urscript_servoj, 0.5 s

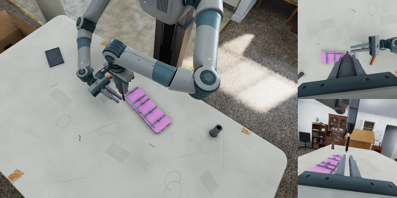R joints 35 23 -59 78 -42 46 -100, 573 90 110, 0 100 -1, 100 0 1, 15. L joints 82 32 -78 109 -94 99 -104, 565 125 251, -1 0 -100, 0 -100 0, 37. Torso joints 751. Base. Camera 890 501 1056, -39 -26 -88, -60 80 3
servoj([0.6145, 0.4087, -1.0332, 1.3669, -0.7266, 0.7992, -1.7510]) # right
rq_move(226) # right
servoj([1.4333, 0.5604, -1.3666, 1.8971, -1.6349, 1.7324, -1.8239]) # left
rq_move(181) # left
set_torso([0.751])
set_base([0.000, 0.000, 0.0000])

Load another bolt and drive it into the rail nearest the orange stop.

servoj([0.8191, 0.2942, -1.1580, 1.1303, -0.8040, 1.0749, -1.7590]) # right
rq_move(255) # right
servoj([1.3348, 0.4946, -1.4300, 2.0552, -1.7364, 1.6900, -1.6078]) # left
rq_move(254) # left
set_base([0.000, 0.000, 0.0004])
